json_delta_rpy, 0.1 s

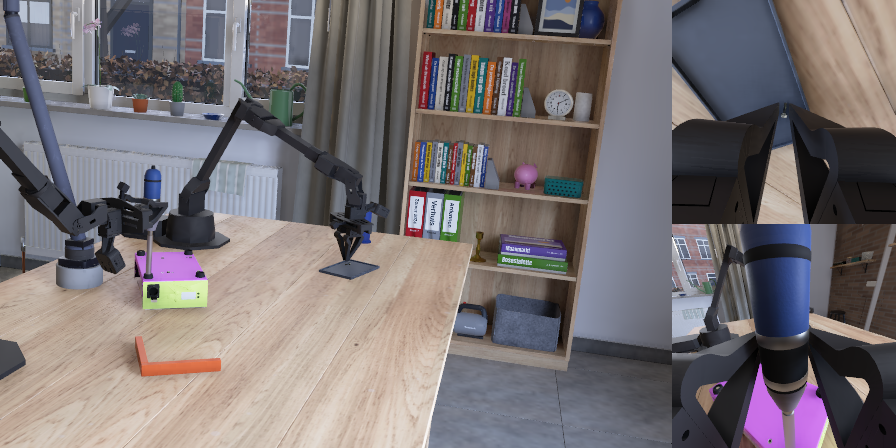R 221 -74 976, 38 92 4, 92 -38 1, 34. L 523 422 788, 0 0 -100, -71 70 0, 9. Camera 897 -1465 1298, -21 95 -22, 97 23 7

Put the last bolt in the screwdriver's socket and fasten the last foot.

{"right": {"grip": 0.45}, "left": {"position": {"x": 0.3, "y": 0.0, "z": -1.3}}}
